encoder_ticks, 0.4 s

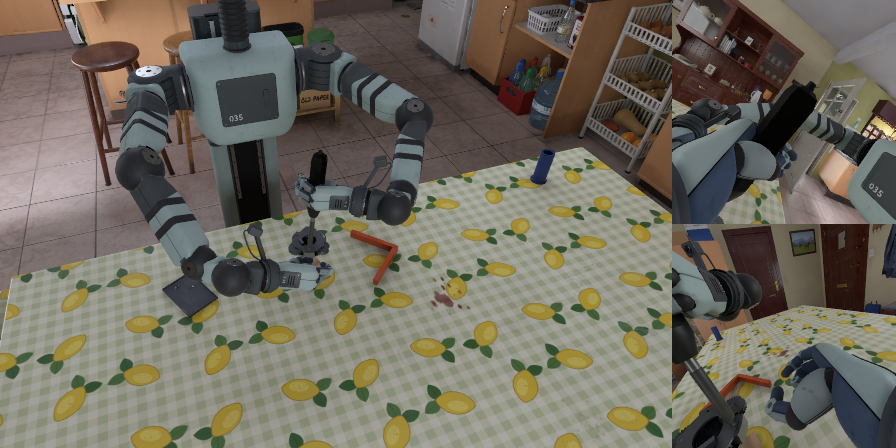R joints 90 14 46 51 -33 -52 -4, 555 39 141, -63 62 -47, 70 71 0, 8, tips 14 25 90, 15 54 91, 5 37 62, -8 34 55. L joints 83 34 78 73 -34 -83 8, 435 48 275, -93 -36 -4, -35 92 -15, 0, tips 12 -49 97, 18 -43 103, 3 -42 103, -10 -40 102. Torso joints 670. Base. Camera 1212 -162 882, -69 25 -68, 34 94 1
3076,2207,2576,2632,1670,1451,2004,8,14,25,90,15,54,91,5,37,62,-8,34,55,2992,2435,2930,2879,1657,1105,2141,0,12,-49,97,18,-43,103,3,-42,103,-10,-40,102,670,0,0,2048

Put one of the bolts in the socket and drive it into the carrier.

3077,2207,2576,2633,1670,1451,2004,8,14,24,90,15,53,92,5,37,61,-8,34,55,2998,2438,2924,2883,1657,1106,2141,0,26,-67,84,17,-26,95,4,-38,100,-10,-39,101,670,0,0,2048
